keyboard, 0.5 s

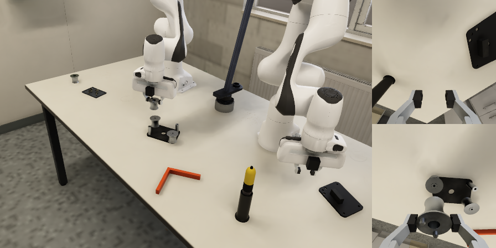R -115 671 1266, -2 100 2, 93 2 -36, 49. L 421 668 807, 0 100 0, 99 0 -13, 36. Camera 818, 2 53 85, 100 -4 0

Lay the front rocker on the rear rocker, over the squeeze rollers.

R> d88 f22 s29 q7 x10 L> d107 f34 w15 q13
